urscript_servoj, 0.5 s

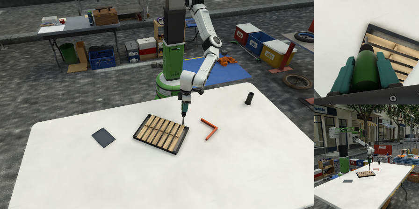R joints -6 60 72 51 -56 -84 58, 878 -242 197, 0 0 -100, 98 -18 0, 37. Torso joints 612. Base. Camera 1681 -601 1032, -71 16 -68, 25 97 -3
servoj([-0.1100, 1.0474, 1.2583, 0.8945, -0.9767, -1.4648, 1.0195])
rq_move(154)
set_torso([0.612])
set_base([0.000, 0.000, 0.0000])

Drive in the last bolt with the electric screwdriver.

servoj([-0.1059, 1.0450, 1.2569, 0.8850, -0.9745, -1.4589, 1.0239])
rq_move(255)
set_base([0.000, 0.000, -0.0003])
